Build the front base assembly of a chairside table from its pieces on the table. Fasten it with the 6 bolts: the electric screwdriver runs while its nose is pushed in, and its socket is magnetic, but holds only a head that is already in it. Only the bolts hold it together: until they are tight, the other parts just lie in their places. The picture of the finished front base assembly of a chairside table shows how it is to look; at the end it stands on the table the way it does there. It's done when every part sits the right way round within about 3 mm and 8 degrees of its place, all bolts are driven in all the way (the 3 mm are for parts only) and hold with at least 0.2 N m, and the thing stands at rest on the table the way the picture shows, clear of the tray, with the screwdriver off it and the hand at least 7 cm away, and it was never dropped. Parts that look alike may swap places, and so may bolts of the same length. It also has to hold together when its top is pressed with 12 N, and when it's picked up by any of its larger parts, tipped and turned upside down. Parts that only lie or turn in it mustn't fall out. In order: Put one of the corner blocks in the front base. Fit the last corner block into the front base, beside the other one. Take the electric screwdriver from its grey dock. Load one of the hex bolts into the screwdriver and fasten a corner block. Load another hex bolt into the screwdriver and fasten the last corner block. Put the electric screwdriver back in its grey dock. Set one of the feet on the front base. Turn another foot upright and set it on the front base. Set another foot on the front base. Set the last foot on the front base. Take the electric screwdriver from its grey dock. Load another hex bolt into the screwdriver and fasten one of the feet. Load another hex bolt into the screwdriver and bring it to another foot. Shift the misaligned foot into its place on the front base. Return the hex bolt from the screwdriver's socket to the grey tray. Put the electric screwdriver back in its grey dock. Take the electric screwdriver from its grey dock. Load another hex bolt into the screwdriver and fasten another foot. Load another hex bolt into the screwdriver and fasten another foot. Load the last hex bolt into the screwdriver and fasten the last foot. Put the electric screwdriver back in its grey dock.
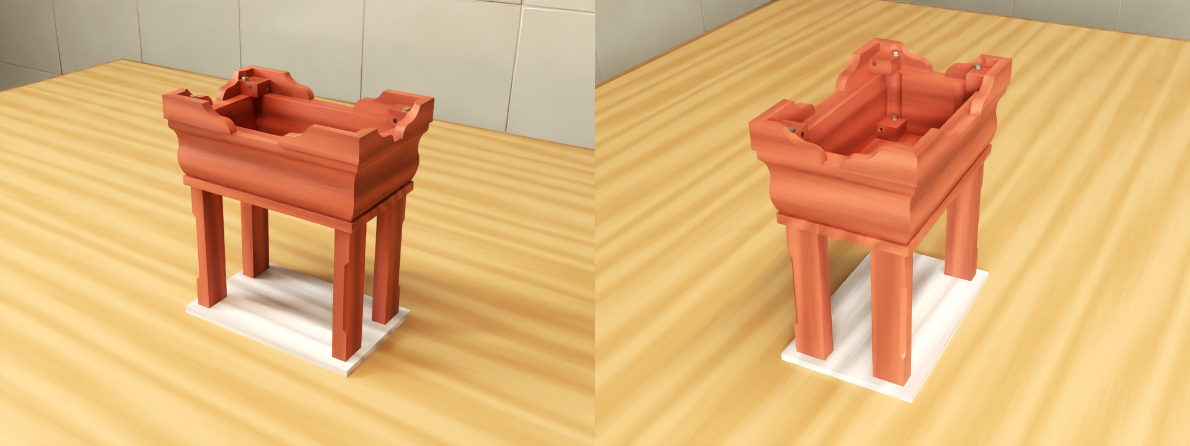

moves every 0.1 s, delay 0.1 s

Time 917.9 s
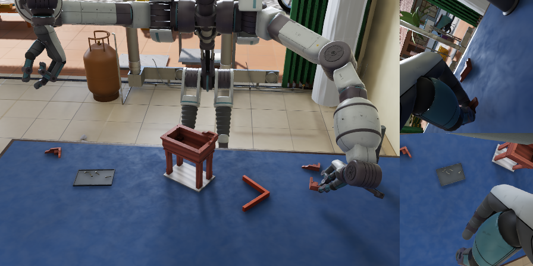C533 R372637533452567444560572535007t522538653i523578655m509555593e350620646 L609745535454586523475513404000t522450654i524428657m509444579e623649595

L490473499495508516500
L481478500492512524500
L475487500490513528500
L474496499489513529500
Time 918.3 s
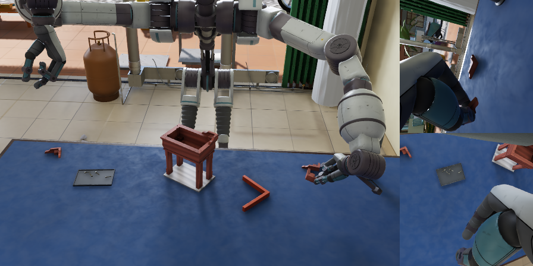C533 R372637533452567444560572535007t522538653i523578655m509555593e350620646 L602735535434572523461494408000t522450654i524428657m509444578e628645598

L473502499488514528500e507509506
L475502499487514528500
L475502499486513528500
L476504500486513527500
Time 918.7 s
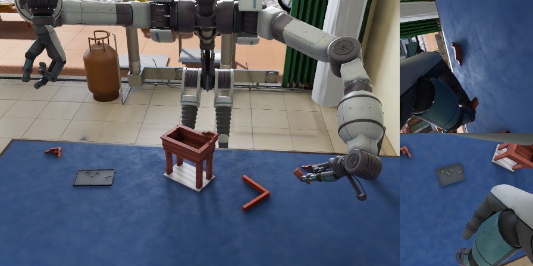C533 R372637533452567444560572535007t522538653i523578655m509555593e350620646 L590735535416546529452461421000t522450654i524428657m509444578e631649600

L477504498485512527500e503513503
L478504497484512527500
L477504498483512526500
L476502498482512525500
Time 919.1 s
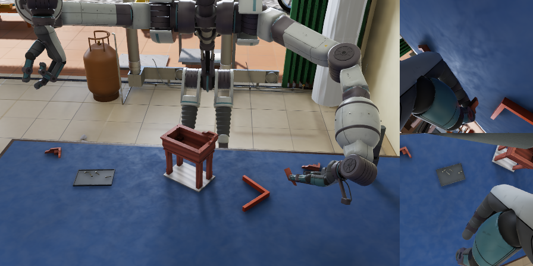C533 R372637533452567444560572535007t522538653i523578655m509555593e350621646 L580735535410519538460429441000t522450654i524428657m509444578e631656601

L476503498481512525500
L477503497481512525500e496516501
L477503497480511524500
L477501497479511524500
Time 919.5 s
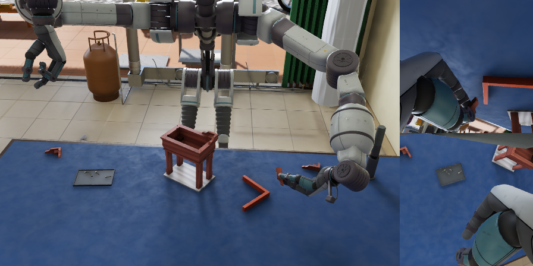C533 R372637533452567444560572535007t522538653i523578655m509555593e350620646 L571735535415500552481407469000t522450654i524428657m509444578e630662601

L476501498479511523500
L476501498478511522500e494514500
L476501498478510522500
L477500498477510522500
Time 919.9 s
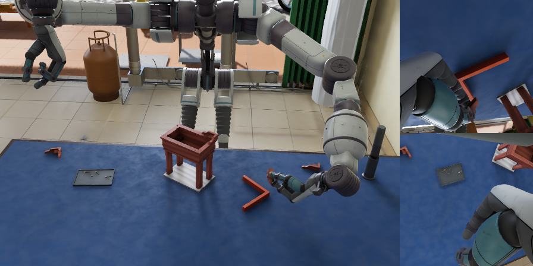C533 R372636533452567444560572535007t522538653i523578655m509555593e350620646 L561734534427492567511401500000t522450654i524428657m509444578e627668601

L476501499477510521500
L475499498476509520500e496511500
L474499498475509520500
L473499499475509519500
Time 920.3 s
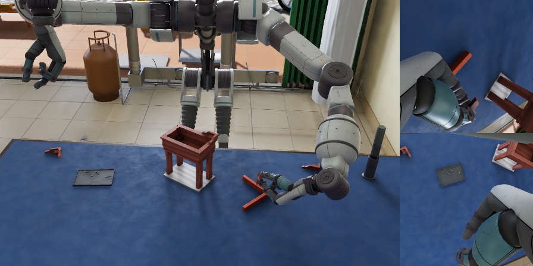C533 R372637533452567444560572535007t522538653i523578655m509555593e350620646 L552734534440497580541413528000t522450654i524428657m509444578e625673601

L472499499474509519500e496522504
L472498499474508518500
L472499499473508517500
L471497499473507517500
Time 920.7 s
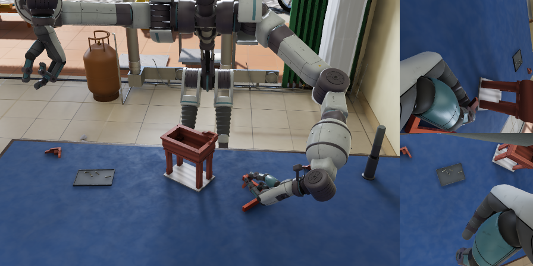C533 R372637533452567444560572535007t522538653i523578655m509555593e350620646 L541734534450514585565442548000t522450654i524428657m509444578e623681602

L468502500472507516500
L468506500472507515500e492515502
L474514500474506514500
L482522501478505512500
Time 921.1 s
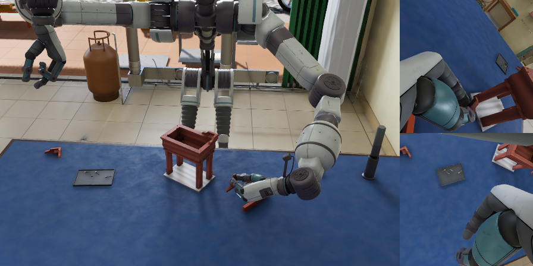C533 R372637533452567444560572535007t522538653i523578655m509555593e350620646 L529738534454536581580479556000t522450654i524428657m509444578e620687603

L491526501486503507500t503485495
L496521500494501503500
L499513500e496504500
L500505501
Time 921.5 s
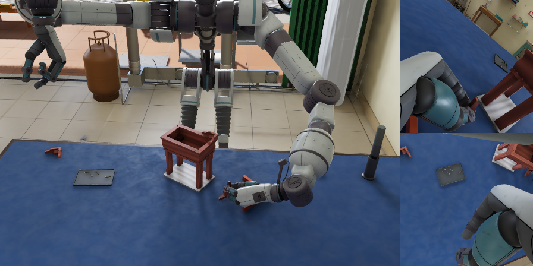C533 R372637533452567444560572535007t522538653i523578655m509555593e350620646 L526747534453543577583491555000t522450654i524428657m509444578e616693604

hold
hold
hold
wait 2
L500501500
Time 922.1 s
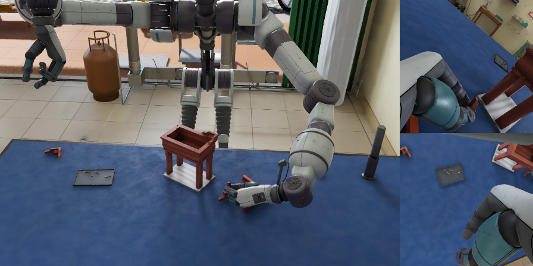C533 R372637533452567444560572535007t522538653i523578655m509555593e350620646 L526747534453543577583491555000t522450654i524428657m509444578e617692604

L500503500
L501504500
L501503500
L501502500
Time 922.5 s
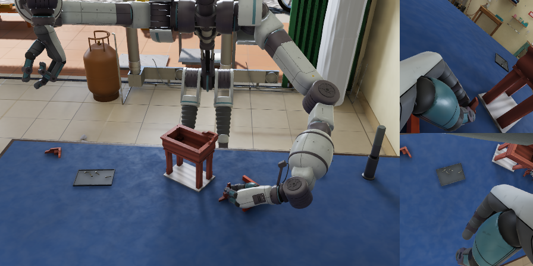C533 R372637533452567444560572535007t522538653i523578655m509555593e350620646 L527748534453543577583491555000t522450654i524428657m509444578e616693604

L500502500
L500503500
L499503501
L499503501
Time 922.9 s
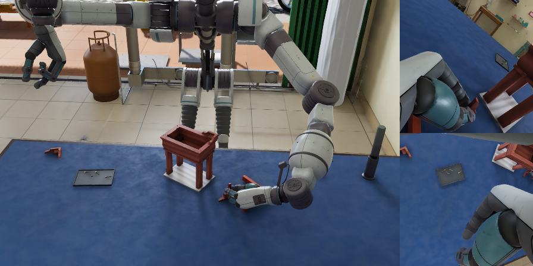C533 R372637533452567444560572535007t522538653i523578655m509555593e350620646 L527749534453543577583491555000t522451654i524429657m509444578e616693604

L500499500
hold
hold
hold
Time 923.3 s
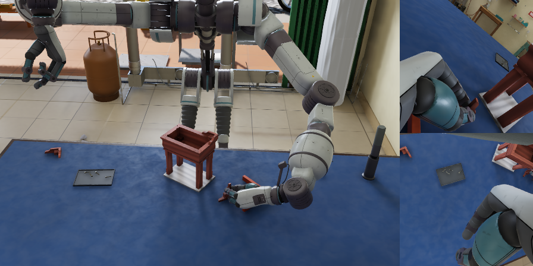C533 R372637533452567444560572535007t522538653i523578655m509555593e350620646 L527749534453543577583491555000t522450654i524429657m509444578e616693604

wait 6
Lt503488496i502511497
Lt501496499i501504499
Lt500501500i500499500
hold
Lt500501500
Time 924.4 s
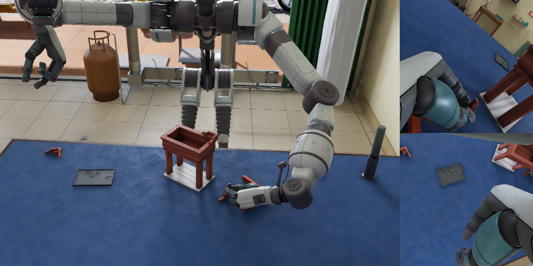C533 R372637533452567444560572535007t522538653i523578655m509555593e350620646 L527749534453543577583491555000t521452654i524427657m509444578e616693604

Li500499500
Lt500503500i499497500
Lt500507499i499495498m500502503
L499500500t500509499i499495498m500500505
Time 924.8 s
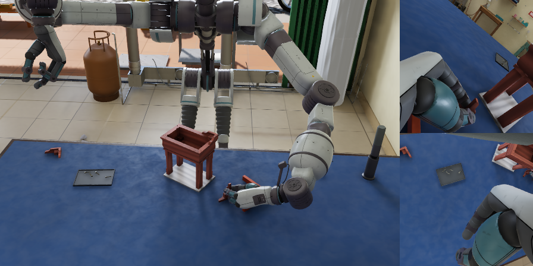C533 R372637533452567444560572535007t522538653i523578655m509555593e350620646 L527749534453543577583491555000t521454654i523425657m509444579e616693604

Lt500509500i499495499m500501510
Lt500505500
Li500499500m500499505
L501499499m500500503
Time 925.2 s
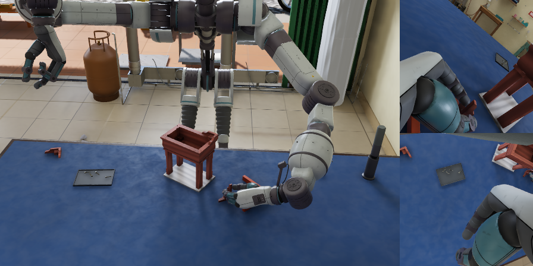C533 R372637533452567444560572535007t522538653i523578655m509555593e350620646 L526749534453543577583491555010t521463653i523420655m509446588e616693604

L503494496m500500503
L506489491
L509493486499500500500m500500502
L512501483
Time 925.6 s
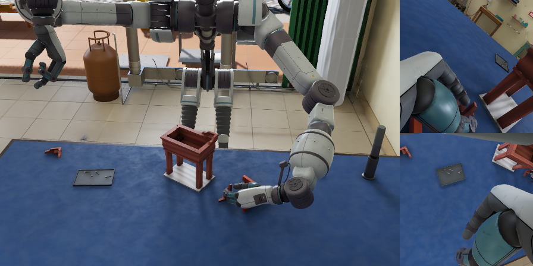C533 R372637533452567444560572535007t522538653i523578655m509555593e350620646 L528746532453543577583491555010t521463653i523420655m509446591e615692603

L511507484
L508508486
L504505492
hold
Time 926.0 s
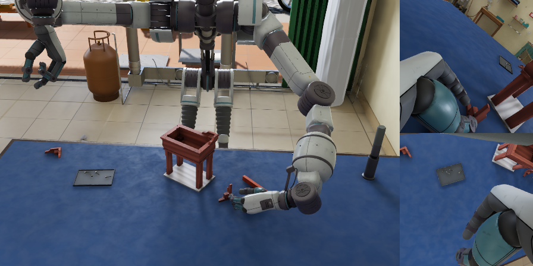C533 R372637533452567444560572535007t522538653i523578655m509555593e350620646 L532748526453543577583492555010t521463653i523420655m509446592e609693599

L501500500500500500500
hold
hold
hold
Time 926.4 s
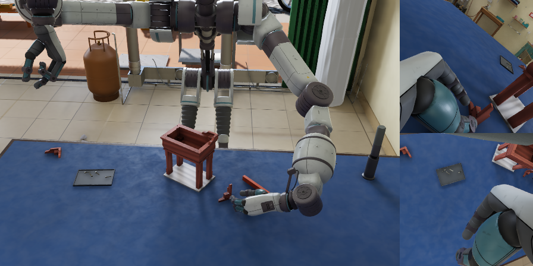C533 R372637533452567444560572535007t522538653i523578655m509555593e350620646 L532748526453543577583492555010t521463653i523420655m509446592e609693599

hold
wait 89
L499497500498500499500
L499489502492498498500
L499482505484497497500e539486516
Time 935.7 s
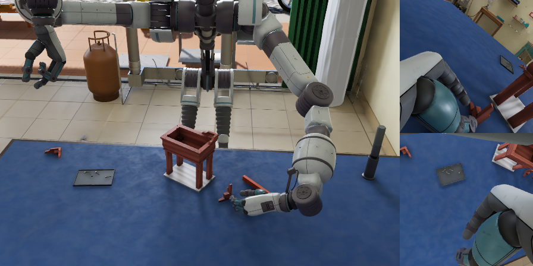C533 R372637533452567444560572535007t522538653i523578655m509555593e350620646 L532748525453545576583492556010t521463653i523420655m509446592e612692601

L499482508477496495500
L496484510473496493500
L496486510471496491500
L495486509471497489500e540477523
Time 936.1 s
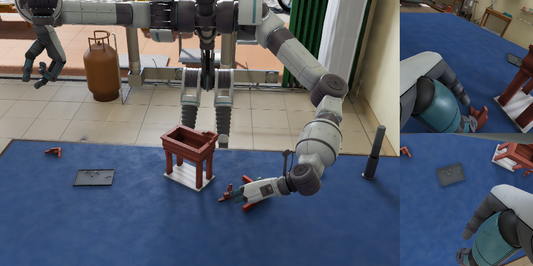C533 R372637533452567444560572535007t522538653i523578655m509555593e350620646 L531742528455570555580504560010t521463653i523420655m509446592e630685610

L495488509471497488500
L494489509472498487500
L494491510473499485500
L493491510474500484500
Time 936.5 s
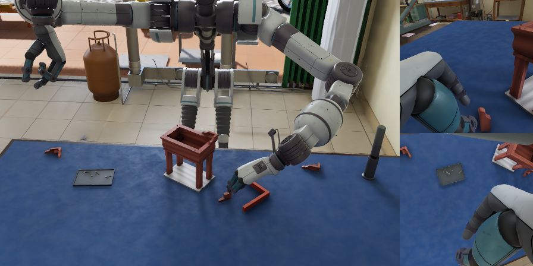C533 R372637533452567444560572535007t522538653i523578655m509555593e350620646 L529739530468592521580514559010t521463653i523420655m509446592e642675616

L492492510477500484500e512471502
L492493510479500484500
L492495511480501482500
L492498513481501481500
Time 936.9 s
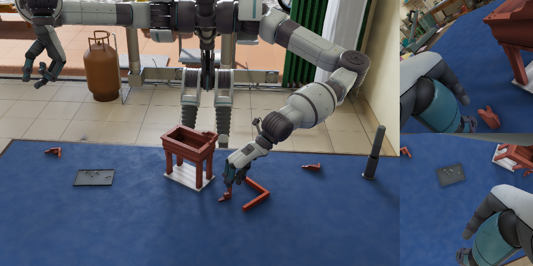C533 R372637533452567444560572535007t522538653i523578655m509555593e350620646 L527736532490599490583514554010t521463653i523420655m509446592e645666617

L493502510486501486500e496501497
L495510506493500493500
L498511502
hold
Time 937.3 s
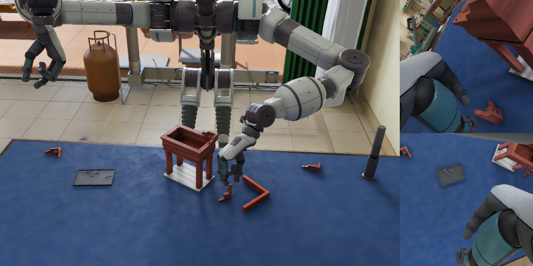C533 R372637533452567444560572535007t522538653i523578655m509555593e350620646 L525738535506596474585509551010t521463653i523420655m509446592e644667616

L500501500
hold
hold
hold
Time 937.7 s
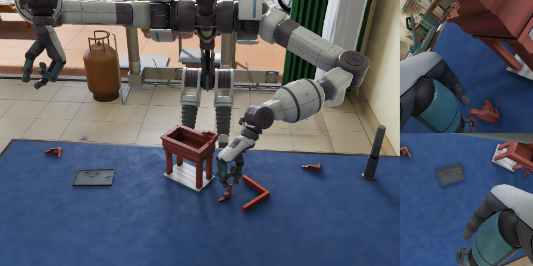C533 R372637533452567444560572535007t522538653i523578655m509555593e350620646 L525739535506596474585509551010t521463653i523420655m509446592e644668616

hold
hold
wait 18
L500502502
L499507506499500501500
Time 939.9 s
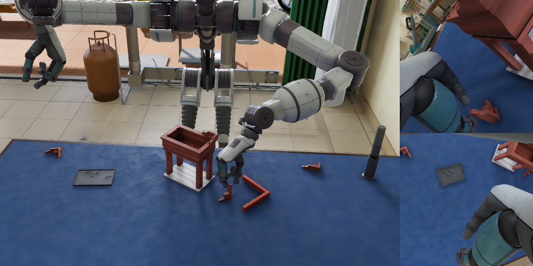C533 R372637533452567444560572535007t522538653i523578655m509555593e350620646 L525739536506596474585509551010t521463653i523420655m509446592e644668616

L498513509
L498516508500501501500
L498516505
L499515502
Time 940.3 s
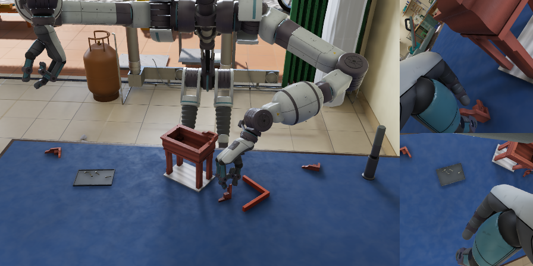C533 R372637533452567444560572535007t522538653i523578655m509555593e350620646 L525745539504596473586510551010t521463653i523420655m509446592e644671617

L500512500
L500508499e499501499
L500504500
hold
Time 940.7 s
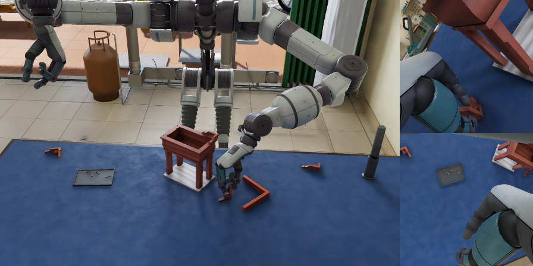C533 R372637533452567444560572535007t522538653i523578655m509555593e350620646 L524748539504596473586510551010t521463653i523420655m509446592e644672617

L500501501
Li500502500
Lt500496500i500505500
Li500501500
Lt500496500
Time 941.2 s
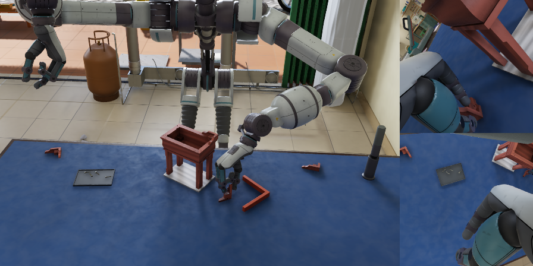C533 R372637533452567444560572535007t522538653i523578655m509555593e350620646 L524748539504596473586510551006t521460653i523422655m509446592e644673617

Lt500496500
Lt500496500
Lt500496500
Lt500496500
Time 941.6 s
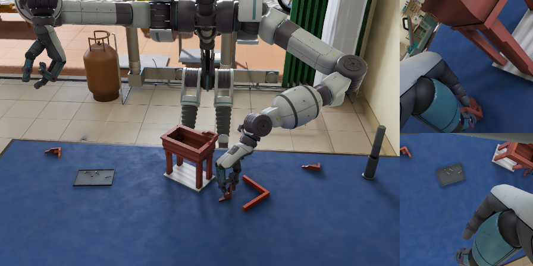C533 R372637533452567444560572535007t522538653i523578655m509555593e350620646 L524748539504596473586510551002t521456653i523421655m509446592e644673617

Lt500496500
Lt500498499i501505499
Lt501495498i502510498m500500497
L499494500t501491497i502512497m500501496
L499487500t501492497i501509497
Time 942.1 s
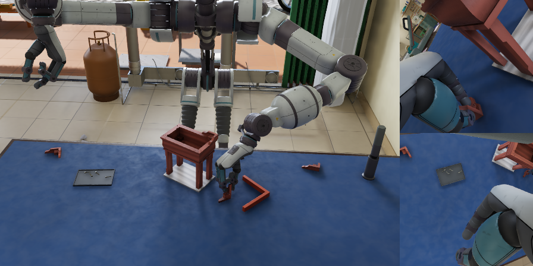C533 R372637533452567444560572535007t522538653i523578655m509555593e350620646 L524748539504596474586510551000t522452652i525427654m509446590e644672617

L500481499t501491497m500500496
L501483499i501507498m500500496
L500488499m500500496
L500495500t501493498m500500496
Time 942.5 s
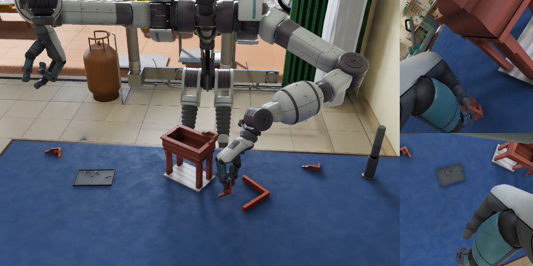C533 R372637533452567444560572535007t522538653i523578655m509555593e350620646 L524741539504596473586510551000t522451652i524427654m509446585e644670617

Li501508498m500500496
Lm500500496
Lt501492498m500499497
Lm500499498
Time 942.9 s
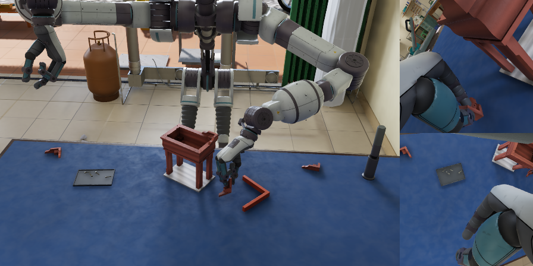C533 R372637533452567444560572535007t522538653i523578655m509555593e350620646 L524741539504596473586510551000t522452652i524428654m509446580e645669617

Lt501491497i501508497m500499498
Li501509497
Lt501491497
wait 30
L500499500
L504491498500499500500
L510484494500498500500
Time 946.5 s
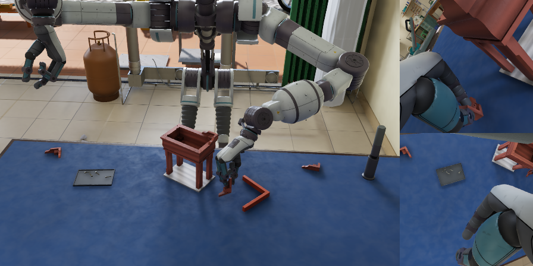C533 R372637533452567444560572535007t522538653i523578655m509555593e350620646 L524741539504596474586510551000t522451652i524428654m509445579e645669617

L521486487500494500500e508489505
L532494481500489500500
L539501477501485500500
L543503475500482500500
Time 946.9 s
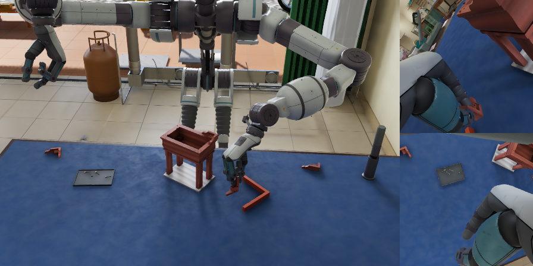C533 R372637533452567444560572535007t522538653i523578655m509555593e350620646 L534736533507596474579510560000t522451652i524428654m509445579e649666621

L544506475500481500500
L543506476499481500500e506502509
L540507478498483500500
L535507480498486500500
